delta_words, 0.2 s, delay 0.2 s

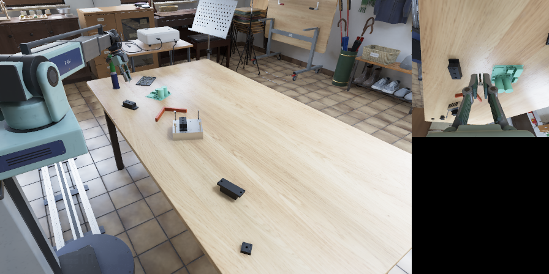R -439 546 1432, 29 95 -14, 44 0 90, 11. Base. Camera 1428, 0 55 84, 100 -1 0

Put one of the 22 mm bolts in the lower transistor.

R left 20 down 38 near 76 tipnear 8 cw 4 tipright 15 close 3
